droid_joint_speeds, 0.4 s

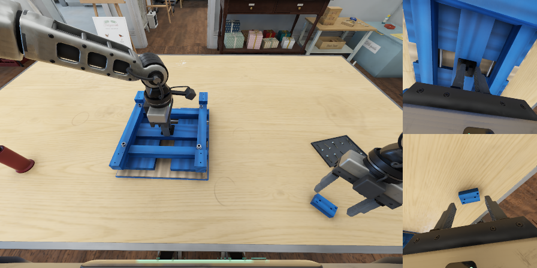R joints 27 98 -53 131 -86 68 78, 227 -335 51, -18 19 -97, -72 -69 0, 67. L joints 106 24 -127 97 -77 59 -27, 446 114 58, 0 1 -100, -100 3 0, 21. Torso joints 351. Base. Head 0 52. Camera 115 0 457, 61 0 -79, 0 -100 0

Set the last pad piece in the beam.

[-0.10, -0.11, -0.09, -0.04, -0.18, -0.11, 0.06, 0.39, 0.02, 0.01, 0.01, 0.01, 0.01, 0.02, 0.00, 0.81, 0.000, 0.000, 0.000, 0.000, 0.00, 0.00]
